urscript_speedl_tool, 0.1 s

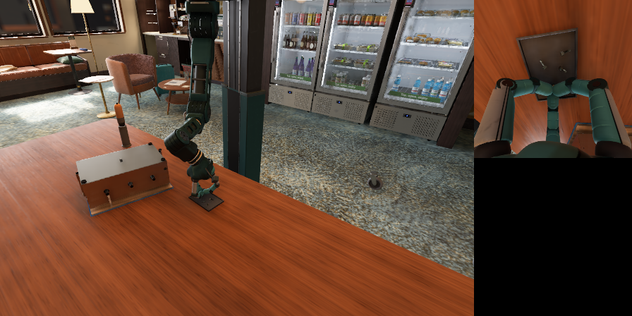R -125 605 768, 0 100 0, -99 0 -16, 0, tips 0 -10 133, 7 4 132, -7 4 132. Base. Camera 616, 0 50 87, 100 -1 0

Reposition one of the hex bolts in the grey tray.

speedl(in_tool([-0.006, -0.007, 0.015, 0.00, 0.00, 0.00]), a=5)
rq_move(250)
set_thumb([0.000, -0.066, 0.042])
set_index([0.074, 0.051, 0.068])
set_middle([-0.082, 0.050, 0.066])
set_base([0.000, 0.000, 0.00])
